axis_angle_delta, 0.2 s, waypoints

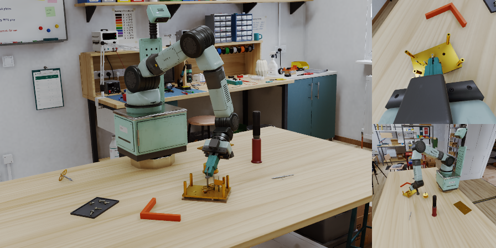R 449 -12 80, 37 -66 -65, -87 -49 0, 3. Camera 1736 -913 624, -82 52 -23, 54 84 -4

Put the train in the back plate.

position: 0.0 0.0 -0.2; rotation: 0.76 -0.63 0.16 0.3; gripper: 0.0
